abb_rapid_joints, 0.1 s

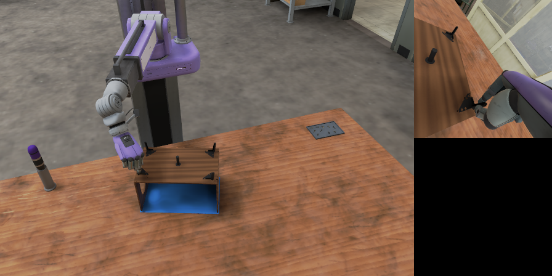R joints 22 87 103 27 -59 -55, 695 -179 208, 4 -7 -100, 92 39 1, 0, tips 16 41 120, 17 57 121, 7 33 70, -8 28 64, -17 31 57. Torso joints 695. Base. Camera 1567 -169 1031, -74 20 -64, 29 96 -3
MoveAbsJ [22.4,87.4,103.1,26.8,-58.8,-54.7], vmax, fine, tool0;
g_MoveTo 0.0;
Set_thumb [15.9,40.6,120.5];
Set_index [16.7,57.1,121.3];
Set_middle [6.8,32.7,69.9];
Set_ring [-7.7,28.4,64.1];
Set_little [-16.9,30.8,56.6];
Set_torso [695.0];
Set_base [0.0,0.0,0.0];

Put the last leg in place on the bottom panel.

MoveAbsJ [22.4,86.6,103.9,26.9,-58.0,-55.1], vmax, fine, tool0;
Set_thumb [17.5,50.8,116.7];
Set_index [17.7,46.9,118.0];
Set_middle [6.8,32.8,69.7];
Set_ring [-7.9,28.4,62.7];
Set_little [-16.5,30.9,57.4];
Set_base [0.0,-0.1,0.0];
